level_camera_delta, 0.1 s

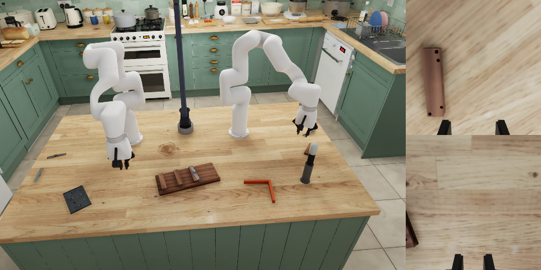R -394 861 950, 1 100 0, -100 1 -7, 18. L 538 929 1263, 0 100 0, -83 0 55, 40. Camera 1028, -2 60 80, 100 3 0

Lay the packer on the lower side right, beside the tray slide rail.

R500500500 L538520487500501501501
